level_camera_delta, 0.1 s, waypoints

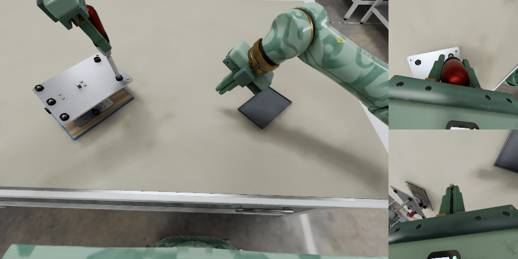R 75 364 345, -52 84 15, 74 53 -41, 3. L -212 254 391, 27 96 12, 41 1 -91, 36. Base. Camera 449, 0 86 51, 100 0 0

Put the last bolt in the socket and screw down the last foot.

R489497500506492502497 L500505500499500501464 B500499500
